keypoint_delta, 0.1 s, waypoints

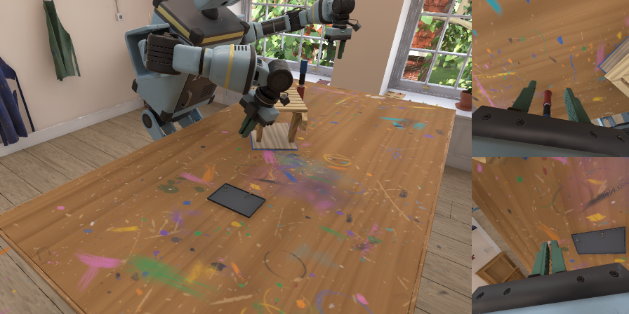R 34 402 847, -41 89 17, 64 42 -64, 6. L 453 282 1411, 0 100 -1, -91 0 -42, 52. Base. Camera 563, 1 50 86, 100 -2 0

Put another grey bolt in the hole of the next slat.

R494467543539503536538498553 L500500500 B500500500
